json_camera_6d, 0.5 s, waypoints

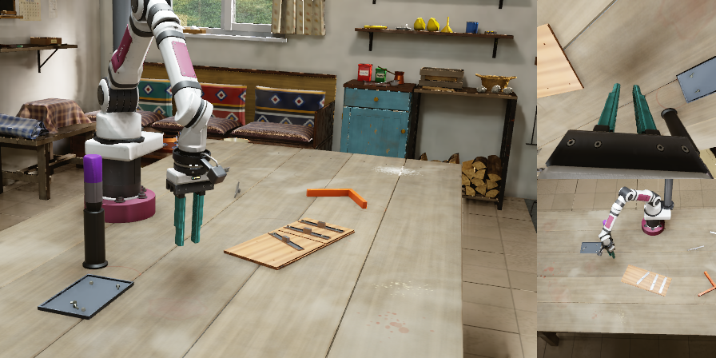R -154 112 1213, -9 94 32, -82 12 -56, 23. Camera 1242, 4 -97 -25
{"arm": {"position": [-0.154, 0.112, 1.213], "rotation": [0.568, 0.312, -0.762, -0.818, 0.117, -0.562], "gripper": 0.023}}

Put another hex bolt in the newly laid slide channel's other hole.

{"arm": {"position": [-0.301, 0.154, 1.135], "rotation": [0.242, 0.370, -0.897, -0.967, 0.019, -0.253], "gripper": 0.023}}
